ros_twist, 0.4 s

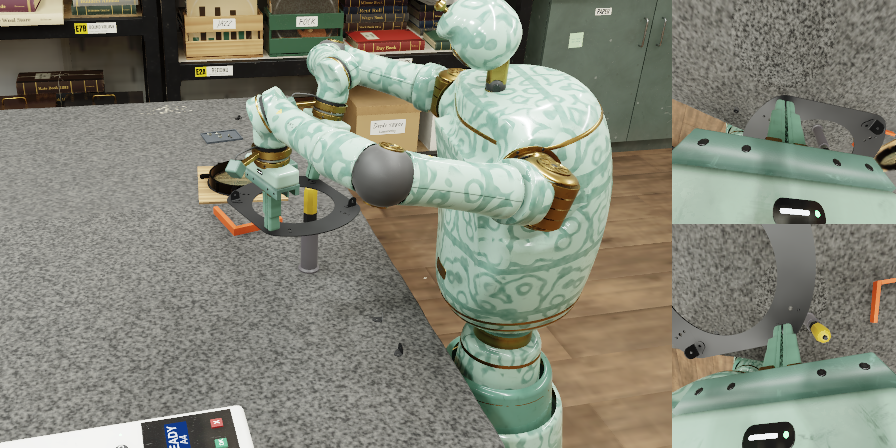R 408 -130 276, 22 11 -97, 43 -90 0, 1. L 511 76 275, 0 0 -100, 43 -90 0, 1. Base. Camera 627 1380 975, -16 -87 -47, -99 16 4

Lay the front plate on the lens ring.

right_twist: {linear: {x: 0.000, y: 0.000, z: 0.000}, angular: {x: 0.00, y: 0.00, z: 0.00}}
right_gripper: {position: 0.000}
left_twist: {linear: {x: 0.000, y: 0.000, z: 0.000}, angular: {x: 0.00, y: 0.00, z: 0.00}}
left_gripper: {position: 0.000}
cmd_vel: {linear: {x: 0.003, y: -0.013}, angular: {z: -0.005}}
